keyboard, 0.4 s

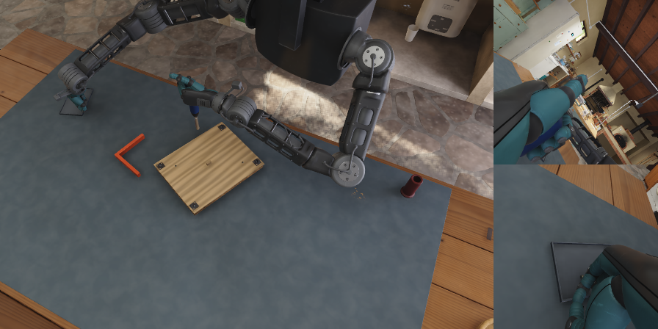R -647 1146 995, 17 97 -15, -68 22 70, 0, tips 18 39 106, 19 52 108, 7 44 67, -10 41 60. L -193 829 868, -44 -6 90, 90 4 44, 0, tips 65 -96 79, 22 -36 72, 5 -36 73, -11 -34 71. Base. Camera 1172, 0 84 54, 100 0 0

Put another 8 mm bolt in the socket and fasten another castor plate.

R> d65 r6 s34 k7 e8 l11
